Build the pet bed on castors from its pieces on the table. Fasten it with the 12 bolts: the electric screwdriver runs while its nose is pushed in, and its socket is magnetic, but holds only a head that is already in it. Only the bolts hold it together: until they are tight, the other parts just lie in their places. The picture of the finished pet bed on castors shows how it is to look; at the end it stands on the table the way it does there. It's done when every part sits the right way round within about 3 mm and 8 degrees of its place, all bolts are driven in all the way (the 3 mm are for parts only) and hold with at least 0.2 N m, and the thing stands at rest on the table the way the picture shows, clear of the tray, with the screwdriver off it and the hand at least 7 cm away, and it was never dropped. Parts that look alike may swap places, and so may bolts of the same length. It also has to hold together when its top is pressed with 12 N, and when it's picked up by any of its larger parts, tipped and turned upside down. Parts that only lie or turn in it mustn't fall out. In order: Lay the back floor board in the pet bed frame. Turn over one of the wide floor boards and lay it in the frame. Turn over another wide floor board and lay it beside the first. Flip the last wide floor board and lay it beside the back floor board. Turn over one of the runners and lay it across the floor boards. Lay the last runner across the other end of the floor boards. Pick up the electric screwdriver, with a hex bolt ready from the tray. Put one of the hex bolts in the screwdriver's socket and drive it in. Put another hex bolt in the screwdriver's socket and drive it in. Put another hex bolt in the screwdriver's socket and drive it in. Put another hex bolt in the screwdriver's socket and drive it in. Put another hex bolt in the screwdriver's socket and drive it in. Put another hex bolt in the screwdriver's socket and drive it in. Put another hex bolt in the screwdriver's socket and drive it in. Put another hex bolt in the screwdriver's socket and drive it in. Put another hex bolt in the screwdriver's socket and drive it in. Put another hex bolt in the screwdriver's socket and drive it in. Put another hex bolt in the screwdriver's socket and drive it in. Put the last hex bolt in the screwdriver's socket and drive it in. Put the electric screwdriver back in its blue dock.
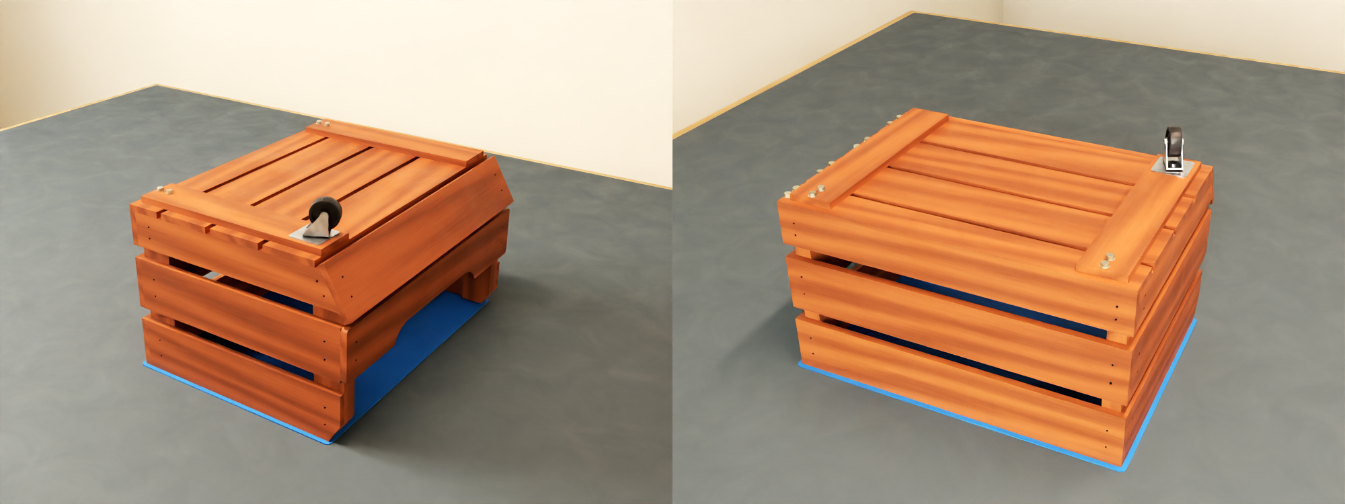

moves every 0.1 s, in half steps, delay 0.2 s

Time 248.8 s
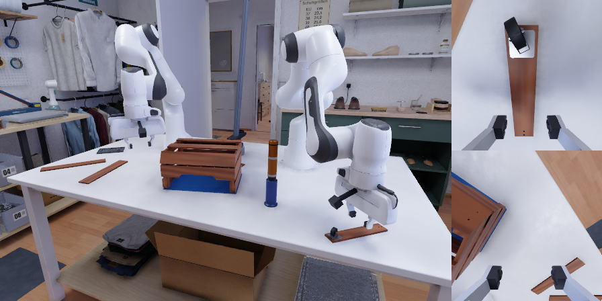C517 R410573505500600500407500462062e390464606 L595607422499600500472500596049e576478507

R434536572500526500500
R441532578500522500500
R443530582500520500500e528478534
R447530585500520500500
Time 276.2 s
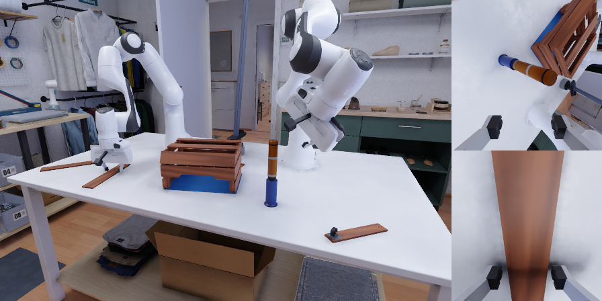C517 R364614548500600500402500521062e372473614 L554552456464580548452440564061e582456537

R498500500500500500460
R498500500500500500460
R500500500500500500460
R500500500500500500460
R500500500500500500490
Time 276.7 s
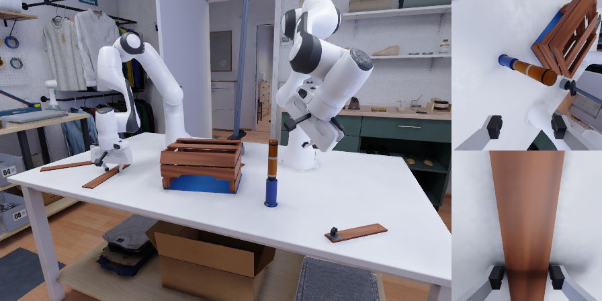C517 R364614548500600499402500521049e372473614 L554552456464580548452440563061e582456537

R500500500500500500490
R500500500500500500490
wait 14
R500498500
R500494500
R500488500
R500482500
R500480500
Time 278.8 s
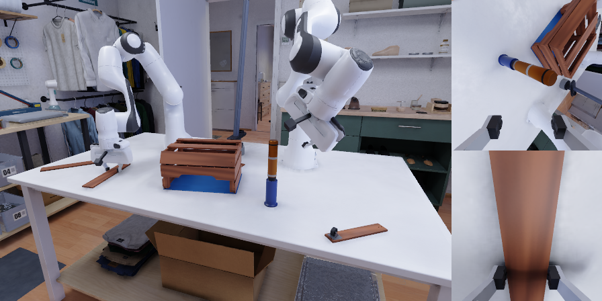C517 R364613548500600499402500521049e373472614 L554552456464580548452440563061e582456537

R500482500
R502488500
hold
hold
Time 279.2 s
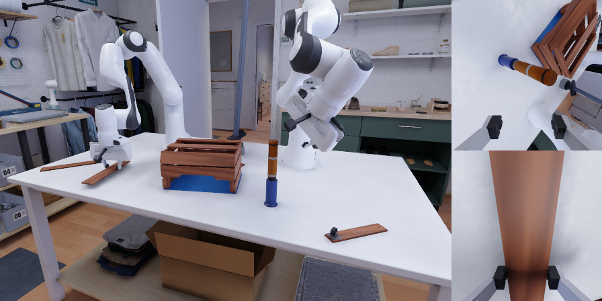C517 R364610548500600499402500521049e375469616 L554552456463580548452440563061e582456537

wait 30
R500496500 L500496500
R500484498 L498484502
R502464494500500496500 L490470505502498502500
R511438483497502486500 L471452516506496506500
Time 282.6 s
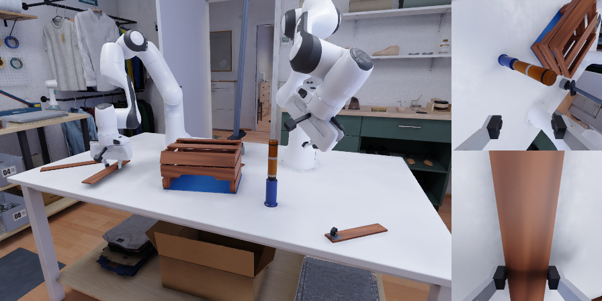C517 R364608548500600499402500521049e376468617 L554551456463580548452440563061e582456538

R520418473495504476500 L450444529513494509500
R530410462494504468500 L432446540515490513500
R537410456492504462500 L423458547517488515500
R547412451489504459500 L417468549519488517500
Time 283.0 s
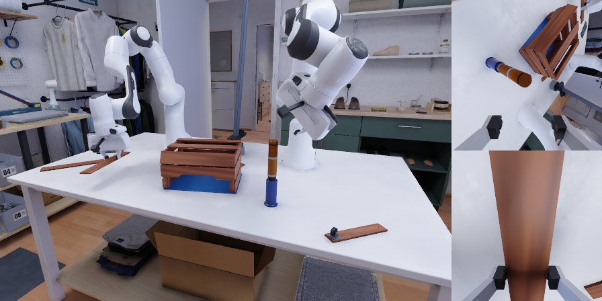C517 R368593543515599496404515523049e381463627 L545540461456574552452432556061e584454543

R553416451489506457500 L415474551519486517500
R561420452489506457500 L417478555519486519500
R567424454487504457500 L417480557519486521500
R575430455487504459500 L417486559519484523500
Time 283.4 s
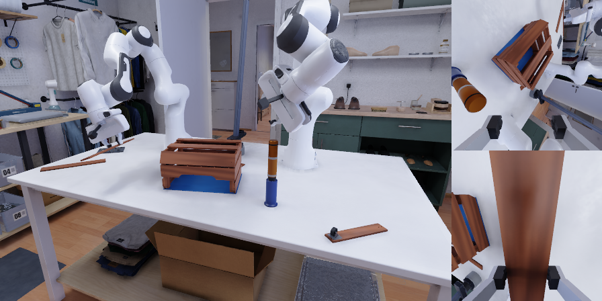C517 R379575533543590488414544524049e375466637 L527534472443560556457420542061e585453548

R580436457488504461500 L421488559517482523500
R584442459488504463500e457542511 L424490563518482525500
R586446463488504463500 L426490569520482527500
R592450464490504465500 L428494572520482529500
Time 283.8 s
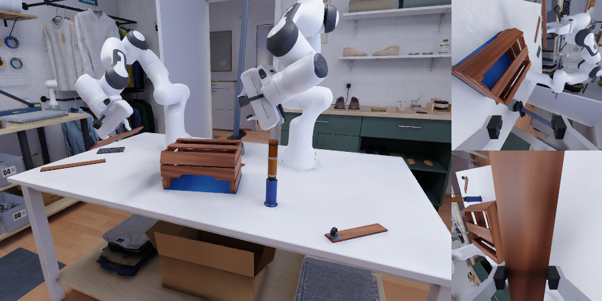C517 R396561524565573479430568521049e366474642 L509531485428542556467409525061e586452554

R594452466490506465500e459546490 L432496574520480531500
R596454466488504467500 L434500576520478533500
R594458468488504469500 L436506576518478533500
R596460470488504469500e462558466 L438514572516480529500
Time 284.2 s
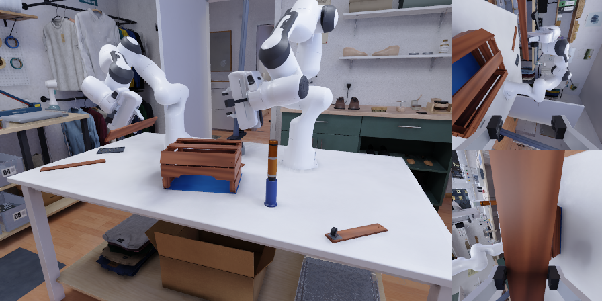C517 R415551517580553472450585517049e357484640 L494530501414516549486401508061e587451559

R598460472488506469500 L444518564512484525500
R598460472488506471500 L457516545507490516500
R600464472488504471500 L470514526502494506500
R600468472488504471500 L487506509500496502500
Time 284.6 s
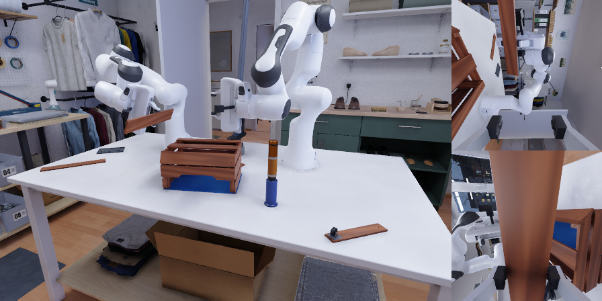C517 R436542511589531466471595511049e350496632 L482532514409496541504400498061e584451560

R599470474488504473500 L496504502
R597470474488504475500
R589474477491504477500
R569486482495504482500
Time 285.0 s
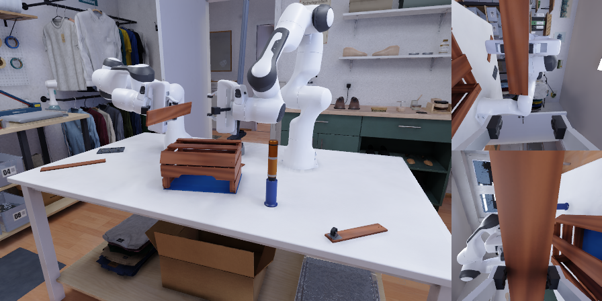C517 R456535505592511463490599503049e346515615 L481533515408495539505400498061e583451559

R543494487497504488500
R520498495498502494500 L500500500
hold
R502500500
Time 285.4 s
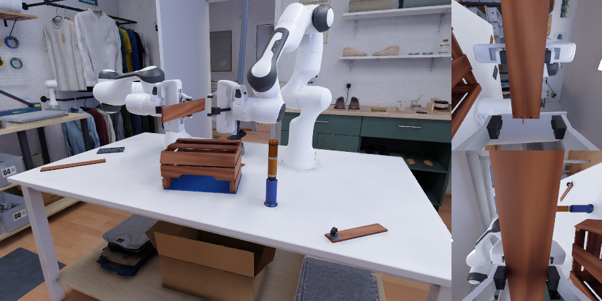C517 R466533502592501461499600500049e348527605 L481533515408495539504400498061e583451559

hold
hold
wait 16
L492500504
L483500509
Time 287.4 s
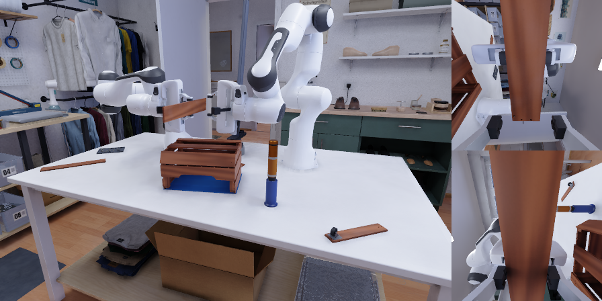C517 R467533502592501461499600500049e348527605 L481533515408495539505400498061e584451559

L475500512
L475500510500500500500
L481500509
L486500507
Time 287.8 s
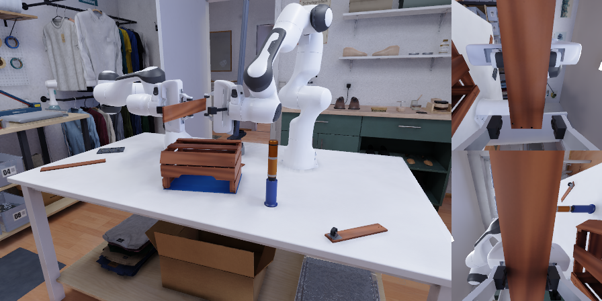C517 R467533502592501461499600500049e348527605 L476533517408495539504400498061e582451559

L490500505
L492500502
L496500502
L498500500
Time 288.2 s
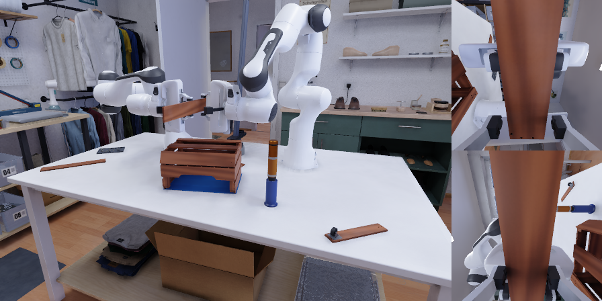C517 R467533502592501461499600500049e348527605 L474533518408495539504400498061e581451558

hold
L500500500500500500460
L500500500500500500460
L500500500500500500460
L500500500500500500460
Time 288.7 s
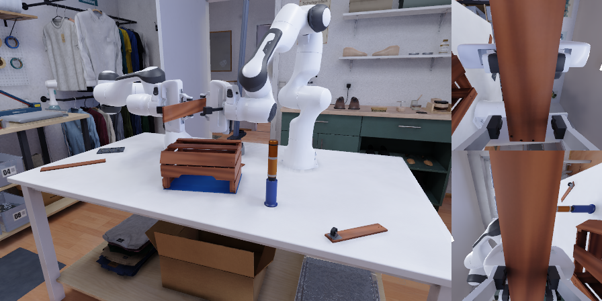C517 R467533502592501461499600500049e348527605 L473533518408495539504400498053e581451558

L500500500500500500490
L500500500500500500490
L500500500500500500490
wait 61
R500500500500500500519
hold
hold
hold
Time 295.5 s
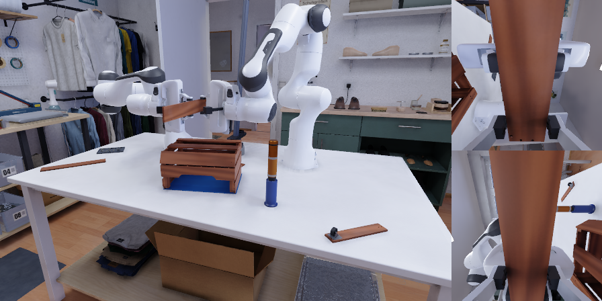C517 R467533502592501461499600500057e348527605 L473533518408495539504400498049e581451558

hold
R490500503
R477500509
R461500516 L500494500498504496500
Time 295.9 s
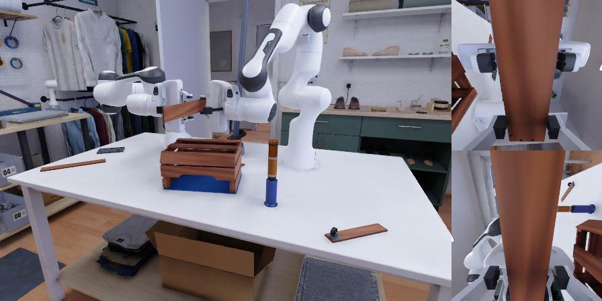C517 R466533503592501461499600500068e348527606 L473533518408495539504400498049e581451558

R449500521500500500494 L500490500496508492500
R429498520500502500500 L500494500491518483500
R411496517500506502500 L502508500484528471500
R400490506502510504505 L502518498478534465500
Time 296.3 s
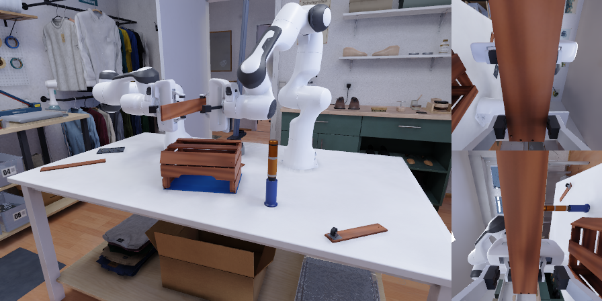C517 R455533506592501460499600500067e344526617 L473532518411503545498400501049e581451559

R398486496502512506500e494460572 L504528494474538464500
R399484482502516508500 L506534492470540464500
R400482472504520508500 L509536489468538464500
R404478464506522508500 L511538485466538468500
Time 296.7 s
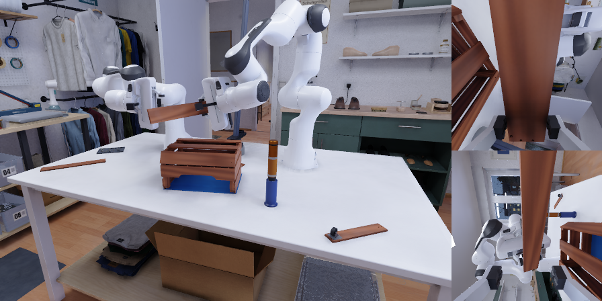C517 R434530506587505451495600502062e343519633 L475538517431534563475406523049e578452556

R403478458506526508500 L513538483464540470500
R407478454507528510500 L517540479462540472500
R409476451507528510500e516446499 L521538479460540474500
R411474449507530510500 L527540476459538478500
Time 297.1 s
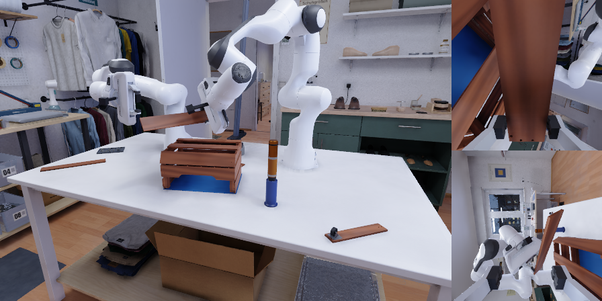C517 R413526497576513437490599509062e345510637 L478546513461564566466423555049e573453552

R411476447509532509500 L531542476457540481500
R413476447511534509500 L534542474455540485500
R413476447510538507500 L536544474455540487500
R411476447512540507500 L540544474453538491500
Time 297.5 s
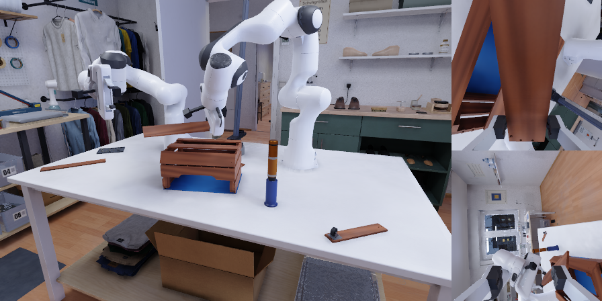C517 R394521486559522423487597518062e349497635 L484555507489586549477450583049e570454552

R407476450515542509500 L542544473452538495500
R407472456517546509500 L544544473454538497500
R404474462518550507500 L545548477456536499500
R404476474522554507500 L535544484466528502500
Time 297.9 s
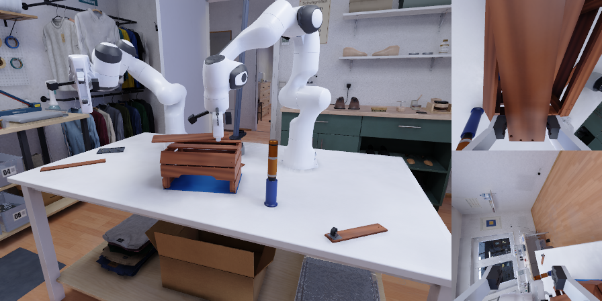C517 R374515476533534412489594532062e360481628 L493564501503598518501481598049e573453555

R403478490524558505500e645398445 L522534493478518503500
R418478505520554503500 L510520497490510501500
R437482518516546503500 L504510500496504500500
R447490523516540501500e600464472
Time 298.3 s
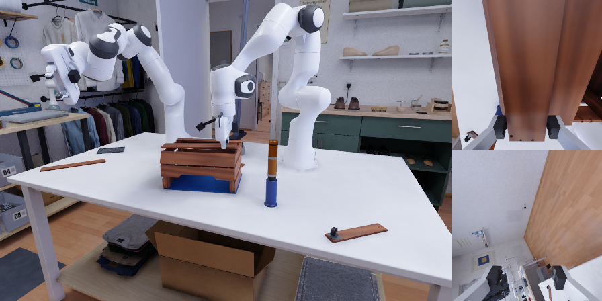C517 R355510472498548412503588548062e385463618 L498571498504600500516499599049e574452556

R454490527516538501500
R452494535514538499500
R454492541514538497500
R453500547514538495500
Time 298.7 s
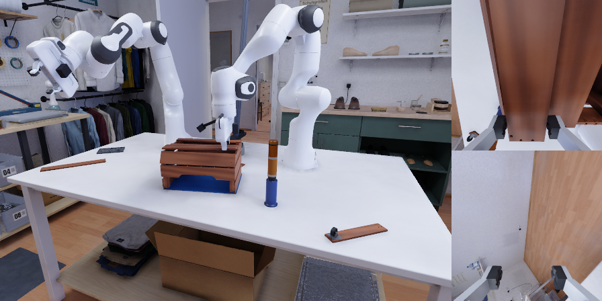C517 R345508478476557422518582554062e403457613 L498571498504600499517500599049e574452556

R453502557516540493500
R450506567515544491500
R445506579515550489500
R445514587515552487500
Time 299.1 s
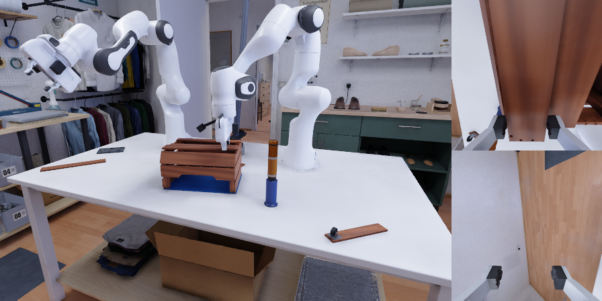C517 R335508489458567439539574554062e409454617 L498572498504600500517500599049e574453556

R448518593515550485500
R452524595515550483500
R452528593513550483500
R451532591511550481500
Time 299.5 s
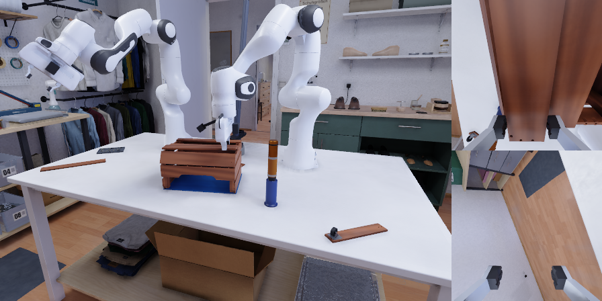C517 R323512509447577465565563542062e412453622 L498572498504600500517500599049e574453556

R453536587509548481500
R451538585507550482500
R451546579505550480500
R448552575503550478500
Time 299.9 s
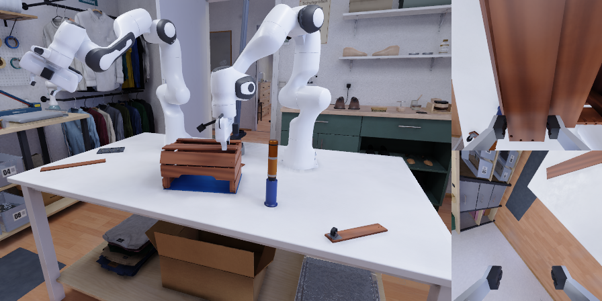C517 R313519527450586489584552517062e411453623 L498572498504600500517500599049e574453556

R446558571501550478500
R444560566499550480500
R443568558499550480500
R443572548497550480500
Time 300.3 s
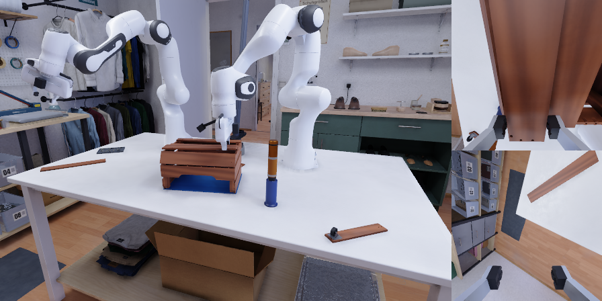C517 R301531543463593505591537484062e403455620 L498571498504600500517500599049e574453556

R442576540493548480500
R440578534491546483500
R441582526491544485500
R445586517491542487500
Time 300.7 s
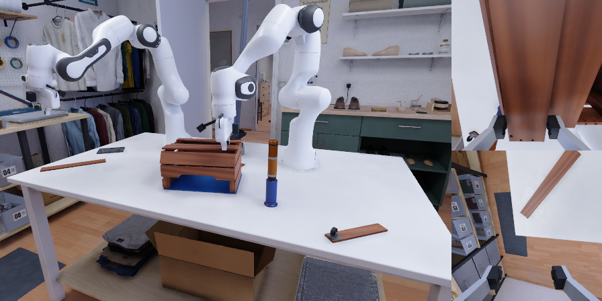C517 R289547552481597511584522450062e390461614 L498571498504600499517500599049e574453556

R449586515489540489500
R453588513489536491500
R456592509490532493500
R460598506490530495500
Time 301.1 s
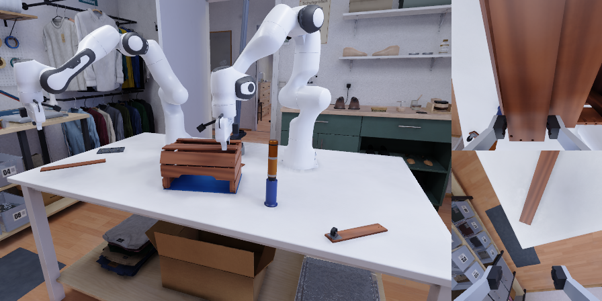C517 R278565555493599508566510426062e377471609 L498572498504600499517500599049e574453556

R464600506490526495500
R470600506492520496500
R476598503494516498500
R484594499494512500500
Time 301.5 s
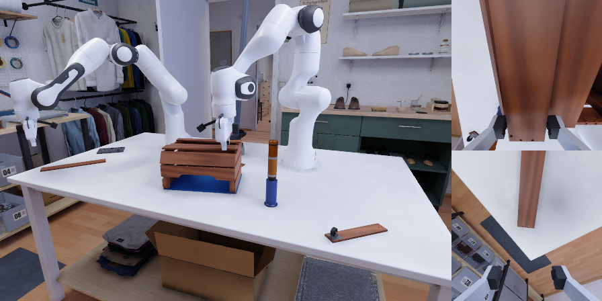C517 R270586557500600502550502414062e366484605 L498572498504600499517500599049e574453556

R490578501496506500500
R496556500
R498528498
hold
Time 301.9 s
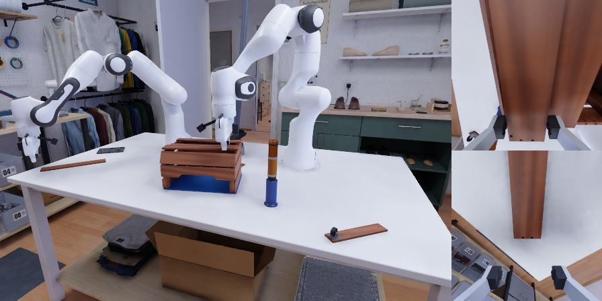C517 R267603557501600500545500411062e360494603 L498572498504600500517500599049e574453556

hold
hold
hold
hold
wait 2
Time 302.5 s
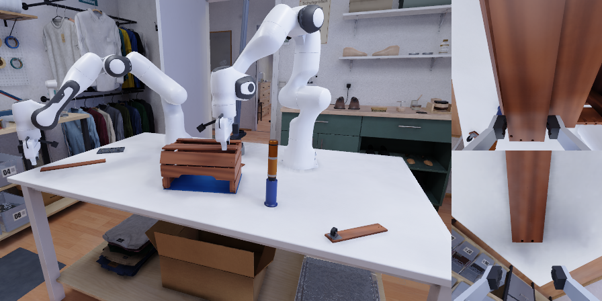C517 R267604557500600500545500411062e359494603 L498572498504600500517500599049e574453556

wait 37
R502500502
R510496505 L500508502
R523494511 L500514502
R545496519 L500516500
R564504528500502500500 L500510500502500502500
R570508534 L500508500
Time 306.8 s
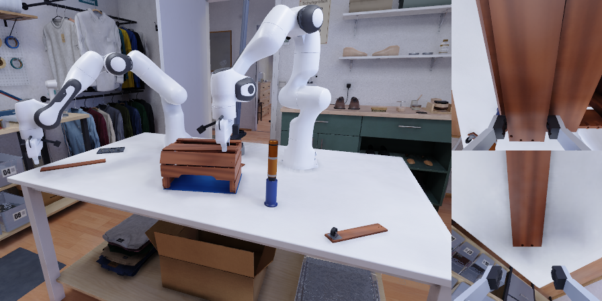C517 R273604559500600500545500411062e362489604 L498574499504600500517500599049e573453555

R564512534 L500506500
R548512525
R529510514 L500500500498500498500
R512506505
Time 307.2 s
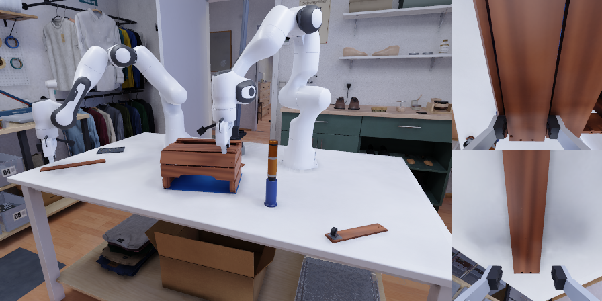C517 R286606566500600499545500411062e367481606 L498575499502600500517499599049e572453554

L500500500
hold
hold
hold
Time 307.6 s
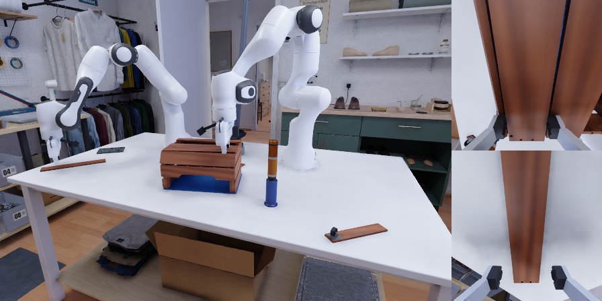C517 R287607566500600500545500411062e367481606 L498575498503600500517500599049e572453555

R500500502
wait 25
R500504500
R500516500 L500496500
R500526500 L500494498502500498500
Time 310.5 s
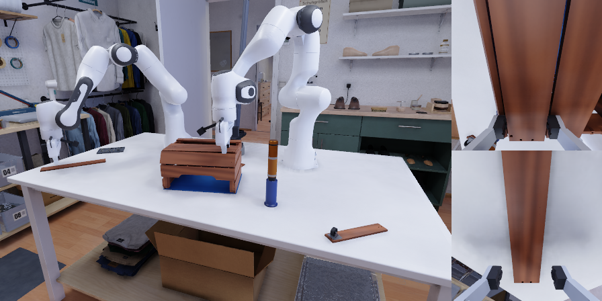C517 R287607566500600500545500411062e367481606 L498575498503600500517500599049e572453555

R500530500 L500496496
R500526500 L500502496500500498500
R500520500
R498512500 L500502500
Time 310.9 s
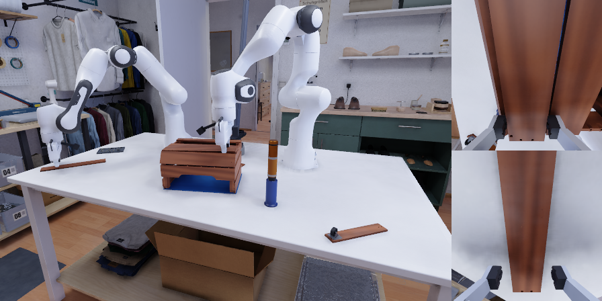C517 R287612566500600500545500411062e365484605 L498574498504600501517499599049e572453554

R498508500
hold
R502504500
hold
